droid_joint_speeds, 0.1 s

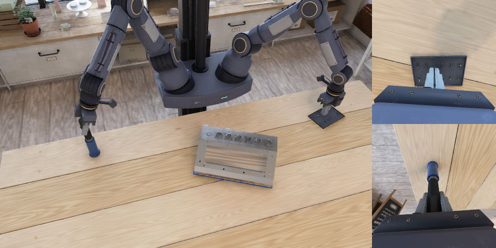R joints 16 11 -33 101 -31 40 57, 317 -590 163, 3 -37 -93, 100 8 0, 28. L joints 27 32 -16 95 -10 41 -23, 391 487 30, 0 0 -100, -17 99 0, 2. Torso joints 455. Base. Camera 1204 -411 1092, -64 17 -75, 27 96 -1

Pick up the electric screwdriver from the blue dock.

[0.00, 0.00, 0.00, 0.00, 0.00, 0.00, 0.00, 1.00, -0.04, -0.05, 0.00, -0.03, -0.01, 0.09, 0.02, 1.00, 0.000, 0.000, 0.000, 0.00]
